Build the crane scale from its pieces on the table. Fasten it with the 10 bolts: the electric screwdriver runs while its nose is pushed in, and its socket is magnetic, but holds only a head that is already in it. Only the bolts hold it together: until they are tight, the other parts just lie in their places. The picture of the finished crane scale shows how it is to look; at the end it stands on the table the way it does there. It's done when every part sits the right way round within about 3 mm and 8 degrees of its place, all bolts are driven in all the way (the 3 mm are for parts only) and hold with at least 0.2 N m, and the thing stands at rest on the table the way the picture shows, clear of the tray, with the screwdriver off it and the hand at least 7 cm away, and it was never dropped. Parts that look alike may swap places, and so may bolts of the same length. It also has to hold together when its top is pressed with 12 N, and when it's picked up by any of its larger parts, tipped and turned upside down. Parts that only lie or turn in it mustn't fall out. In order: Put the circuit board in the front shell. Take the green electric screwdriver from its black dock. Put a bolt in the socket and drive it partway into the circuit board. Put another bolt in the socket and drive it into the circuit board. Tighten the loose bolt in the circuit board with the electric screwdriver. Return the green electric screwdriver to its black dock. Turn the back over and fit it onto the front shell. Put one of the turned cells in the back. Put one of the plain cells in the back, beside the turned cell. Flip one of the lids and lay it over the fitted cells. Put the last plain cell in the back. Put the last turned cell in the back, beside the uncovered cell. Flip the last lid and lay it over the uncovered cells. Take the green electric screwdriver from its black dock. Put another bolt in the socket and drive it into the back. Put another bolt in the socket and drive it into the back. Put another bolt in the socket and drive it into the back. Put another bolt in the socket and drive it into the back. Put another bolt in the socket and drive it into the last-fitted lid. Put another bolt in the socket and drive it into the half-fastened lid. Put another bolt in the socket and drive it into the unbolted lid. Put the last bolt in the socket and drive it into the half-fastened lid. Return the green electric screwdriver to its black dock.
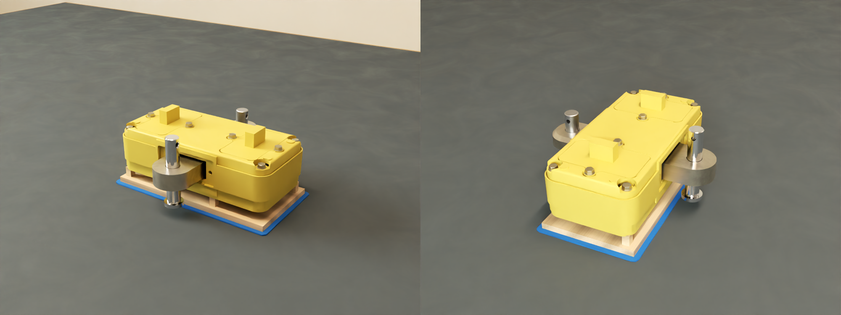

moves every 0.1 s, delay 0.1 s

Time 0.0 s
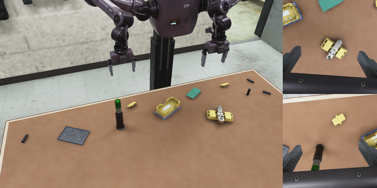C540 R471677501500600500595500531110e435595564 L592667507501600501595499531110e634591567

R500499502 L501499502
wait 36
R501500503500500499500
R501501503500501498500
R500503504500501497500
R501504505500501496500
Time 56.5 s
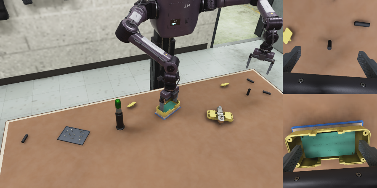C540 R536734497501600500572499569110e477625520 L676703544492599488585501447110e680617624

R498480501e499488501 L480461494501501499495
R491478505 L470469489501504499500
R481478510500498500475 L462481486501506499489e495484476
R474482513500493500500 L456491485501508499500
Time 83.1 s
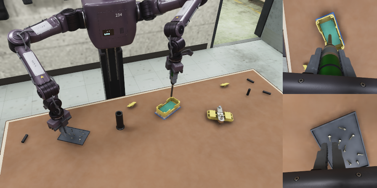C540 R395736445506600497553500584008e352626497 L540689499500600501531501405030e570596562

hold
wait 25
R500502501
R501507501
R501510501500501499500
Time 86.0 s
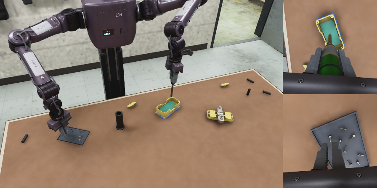C540 R395737445506600496553500585008e352626497 L540689499500600501531501405030e570596562

R501510501
R500509501499501500500
R500507501
R500505502
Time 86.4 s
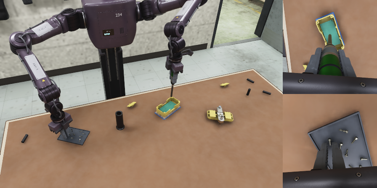C540 R395742445506600496555500584008e353628496 L540689499500600501531501405030e570596562

R500503501500500500500
R500503502
hold
hold
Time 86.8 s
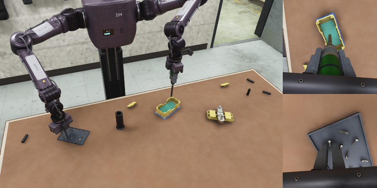C540 R395742445506600496555500584008e354629496 L540689499500600501531501405030e570596562

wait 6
R500501502
hold
hold
R500501502500500500492
hold
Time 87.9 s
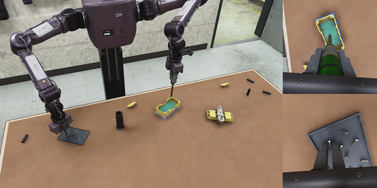C540 R395742445506600496555500584008e353629496 L540689499500600501531501405030e570596562

hold
hold
hold
hold
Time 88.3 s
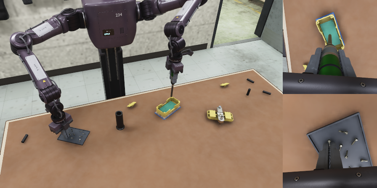C540 R395742445506600496555500584002e354629496 L540689499500600501531501405030e570596562

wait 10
R499496502 L499499501499500502500
R500490502 L498499501498500505500
R503482503500497500500 L497500501497500508500
R505477505500492500500 L497501502497500511500
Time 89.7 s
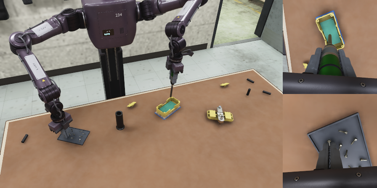C540 R395740445506600496555500584002e353628496 L539689499496600499531501405030e571597564

R513481509499483499500 L497501502496500512500
R523488514498473499500e504492497 L496500501496500512500
R528492516497466500500 L496500501496501512500e509518514
R530495515497463499500e512493491 L497500500496500512500
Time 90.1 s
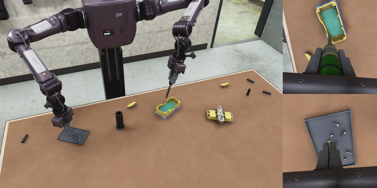C540 R401733449508600496531501595002e351625497 L537690499479598494531501405030e576602571

R531496516498462499500 L497501502496500512500e506518515
R532494517497462499500e514493490 L496499500496500512500
R529495520497462500500 L495502502497500512500
R529492517497462499500 L495500501495500512500
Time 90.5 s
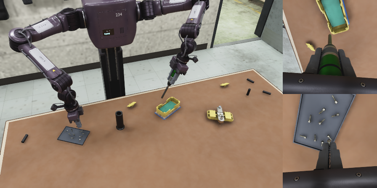C540 R415731456511599498474505597002e355622494 L536691499462592489530501405030e579610579

R529494518497462499500 L496503502496500512500
R530493518496462498500e513500492 L496503502496500512500
R530493518496462498500 L497504501496500512500
R528495517496463498500 L496504501496500512500
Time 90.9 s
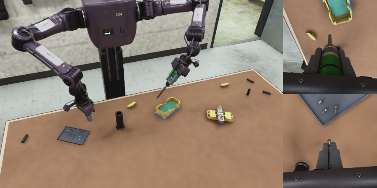C540 R428728463513599499425510566002e361620491 L534692499445582484530501405030e581614584

R529494516495463498500 L496505501496500512500
R530494516495462498500 L496506502496500512500
R530494517495462498500e525492490 L496506502496500512500e501513503
R529495517495462497500 L497505501496500512500
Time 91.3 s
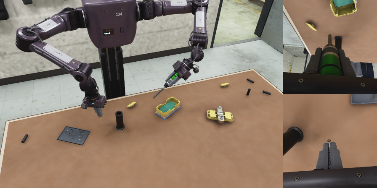C540 R441726470516599501402515514002e369618487 L533695499431569479530501405030e581618587

R529495516495463497500 L497505501496500511500
R529496515495463497500 L496504501496500511500
R530496513494462497500e530491493 L495504500497500509500
R531497512494462497500 L494504500498500508500
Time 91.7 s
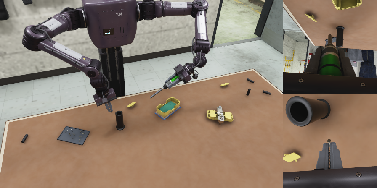C540 R455724477518598503412518457002e379615483 L531697499420555476529501404030e581623588

R531497512493463497500 L493504500498500506500
R530498511493463496500 L493504500498499504500
R531498508493463496500 L492502499
R532498506493463496500e535493501 L491502499
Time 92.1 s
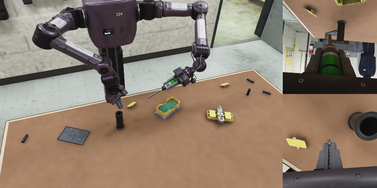C540 R469723482520598505451514414002e393612481 L529700498415546474530500405030e581625587

R532498505493463496500 L491502499
R532497506493463496500 L492502499
R530496506494468496500 L494500499
R526495506495476497500
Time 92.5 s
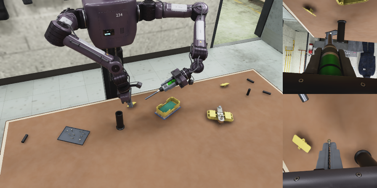C540 R484722484523597507506505400002e407609482 L526701498415546474530500405030e581627587

R521493506497486498500
R515493506499494499500
R508495504 L499499501
hold
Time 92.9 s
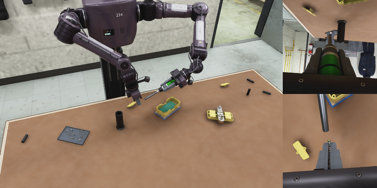C540 R494720487524597508530500405002e416607484 L525701498415546473530500405030e581627586

hold
R498499500
hold
hold
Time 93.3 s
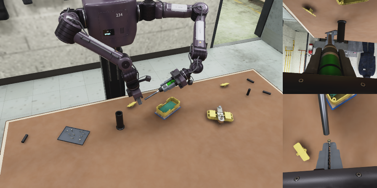C540 R494720487524597508530500405002e416607484 L525702497415546474530500405030e581627586

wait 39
L497500500
L495502498
L494503497
L494503497
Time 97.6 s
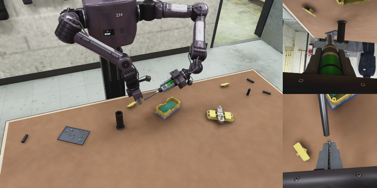C540 R494720487524597508530500405002e416607484 L525702497415546474530501405030e581627585

L495502498
hold
hold
hold
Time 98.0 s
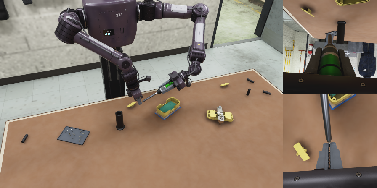C540 R494720487524597508530500405002e416607484 L523704496415546474530500405030e581628584

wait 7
L499499501
L498500500
L496501500
L495501500
R499498501 L494501499
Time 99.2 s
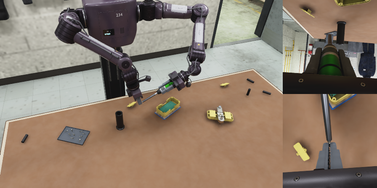C540 R494720487523597508530500405002e416607484 L523704496415546474530500405030e581628583

L494501499
L494501500
L494501500500500500500
hold
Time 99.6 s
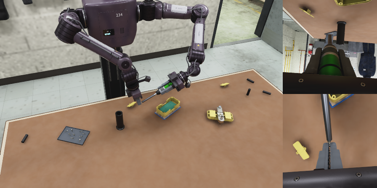C540 R494720487523597508530500405002e416607484 L522705495415546474530500405030e581628583

L496500501
hold
hold
hold
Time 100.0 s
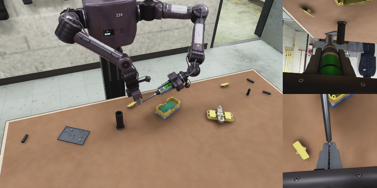C540 R494720487522597507530500405001e416607484 L521705495415546474530501405030e581628582

hold
hold
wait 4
L495501500
hold
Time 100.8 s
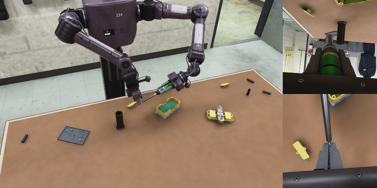C540 R494720487523597507530500405002e416607484 L521705495415546474530501405030e581628582

hold
hold
hold
hold
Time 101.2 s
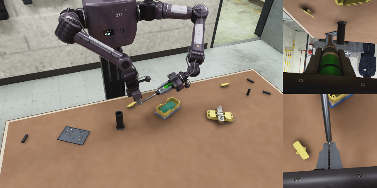C540 R493720487522597507530500405001e416607484 L521705495415546474530501405030e581628582

hold
hold
hold
hold
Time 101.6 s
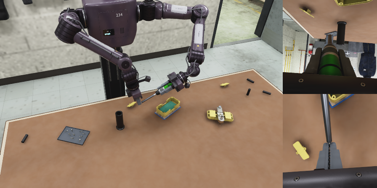C540 R494720487523597507530500405001e416607484 L521705495415546474530501404030e581628582

hold
hold
hold
hold
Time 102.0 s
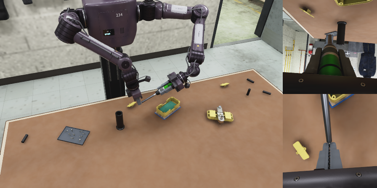C540 R494720487523597507530500405001e416607484 L521705495415546474530501404030e581628582

hold
hold
hold
hold
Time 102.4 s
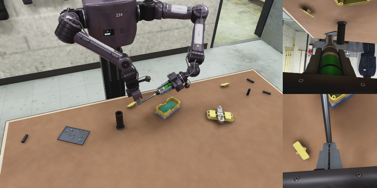C540 R494720487523597508530500405001e416607484 L521705495415546474530501405030e581628582

hold
hold
hold
hold
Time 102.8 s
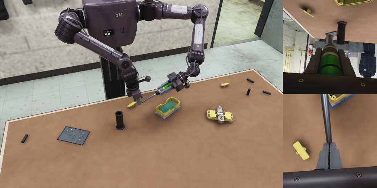C540 R494720487523597507530500405001e416607484 L521705495415546474530501404030e581628582

hold
hold
hold
hold
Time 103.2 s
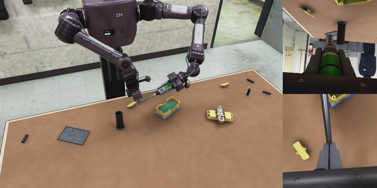C540 R494720487523597508530500405001e416607484 L521705495415546474530501404030e581628582

hold
hold
hold
hold
hold
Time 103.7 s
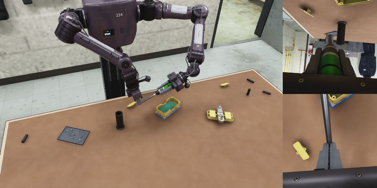C540 R494720487523597508530500405001e416607484 L521705495415546474530501405030e581628582

hold
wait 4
R501498502500500499514
R501498502500500499507 L498499501
L500498502
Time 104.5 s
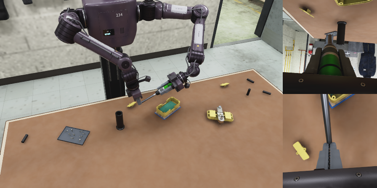C540 R494720487523597507530500405001e416607484 L521705495415546474530501405030e581628582

L501497502
R500499501 L501497502
hold
hold
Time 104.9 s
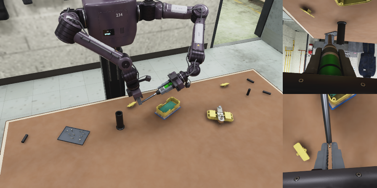C540 R495720487524597508530500405007e416607484 L522705495415546474530501405030e581628583

L499498501
hold
hold
hold
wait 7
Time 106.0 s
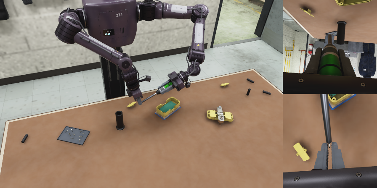C540 R495720487524597508530500405007e416607484 L522705496415546474530501405030e581628583

hold
hold
hold
hold
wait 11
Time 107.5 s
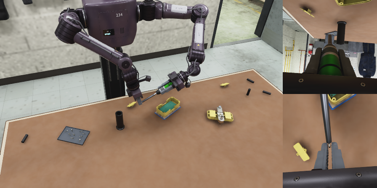C540 R495720487524597508530500405007e416607484 L522705496415546474530501405030e581628583

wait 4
L500498501
L504495502
L509493504500500499500e500493501
L514491505501500495500
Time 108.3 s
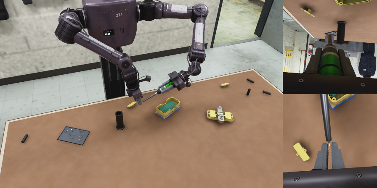C540 R494720487524597508530500405007e416607484 L523703496415546474530501405030e581628584

R502500502500500498500 L517489505503500490500
R511502503500500494500 L517489505506500482500
R523503504500500489503 L517488504508500476500
R536504506501501483503 L517489504509501473500
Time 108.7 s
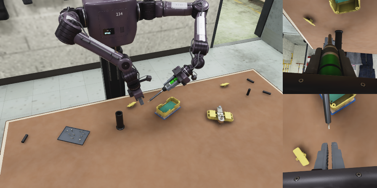C540 R498720488529595508530499405007e416608484 L531700498427564477530500405030e581623586

R545504506501501479493 L518491504509501472500
R548505507501501477500 L519494504509500472500e495479478
R547506507501501478500 L519496503509500472500
R542507506501500482500 L520497503509500472500
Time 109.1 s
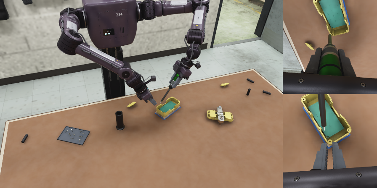C540 R518723490557582509527492404007e416620482 L540697499459590488530501405030e580615581

R535508505500500487500e517527506 L518499504508500473500
R527513504500501492500 L515502504507500477500
R520515504500500496500 L512503503506500483500
R513513504 L506501502503500491500
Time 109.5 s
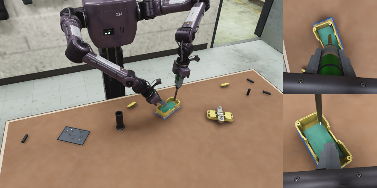C540 R533728492569571509525488404000e422632484 L548698500494600499530501405030e576606569

R509508503
R504504502
hold
hold
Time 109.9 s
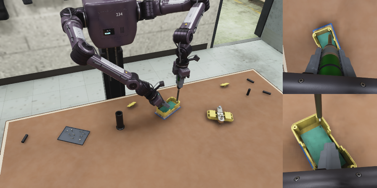C540 R537732493570571510526488404000e426637487 L549698501499600500530501405030e575605566

R498499501
hold
hold
hold
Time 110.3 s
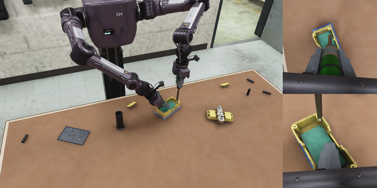C540 R536732493570571510526488404000e426637487 L549698501499600501530501405030e575605565

hold
hold
hold
hold
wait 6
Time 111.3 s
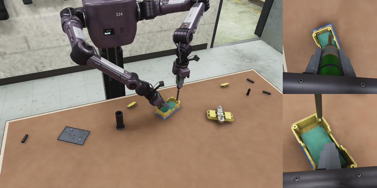C540 R536732493570571510526488404000e426637487 L549698501499600500530501405030e575605565

hold
hold
hold
hold
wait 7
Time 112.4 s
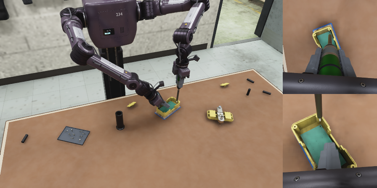C540 R536732493570571510526488404000e426637487 L549698501499600500530501405030e575605565

hold
hold
hold
hold
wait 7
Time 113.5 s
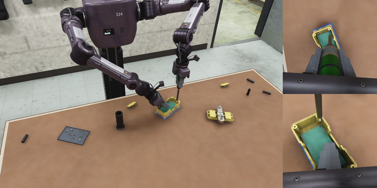C540 R536732493570571510526488404000e426637487 L549698501499600500530501405030e575605565

hold
hold
hold
hold
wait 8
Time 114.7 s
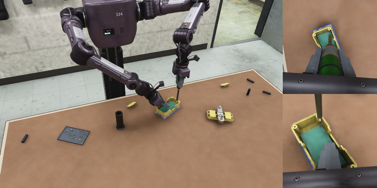C540 R536732493570571510526488404000e426637487 L549698501499600500530501405030e575605565

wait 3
L499501501
L499505502
L499508502
L499509501
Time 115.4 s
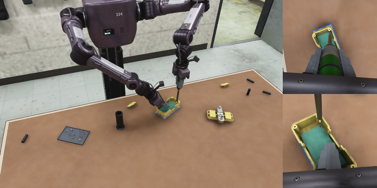C540 R536732493570571510526488404000e426637487 L549700501499600500530501405030e575606565

L499508501
L499506501
L498504501
hold
